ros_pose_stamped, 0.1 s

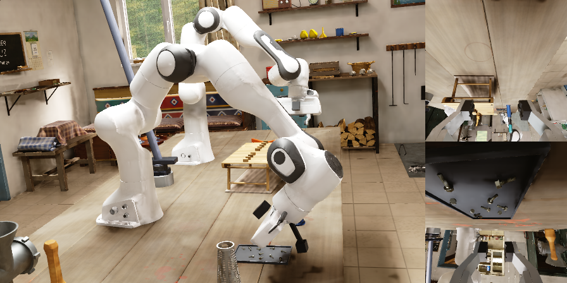R 502 -638 63, -70 11 -70, -13 -99 -2, 22. L 531 337 164, -5 -41 -91, 99 -11 0, 60. Camera 720 -1784 579, -26 94 -22, 97 24 -9
right_pose: {position: {x: 0.5016, y: -0.6379, z: 0.0632}, orientation: {x: -0.921, y: 0.054, z: 0.384, w: 0.036}}
right_gripper: {position: 0.0221}
left_pose: {position: {x: 0.5310, y: 0.3368, z: 0.1643}, orientation: {x: 0.728, y: 0.652, z: -0.159, w: 0.143}}
left_gripper: {position: 0.0601}

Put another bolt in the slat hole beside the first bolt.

right_pose: {position: {x: 0.5017, y: -0.6434, z: 0.0473}, orientation: {x: -0.922, y: 0.064, z: 0.381, w: 0.028}}
left_pose: {position: {x: 0.5311, y: 0.3368, z: 0.1643}, orientation: {x: 0.728, y: 0.652, z: -0.159, w: 0.143}}
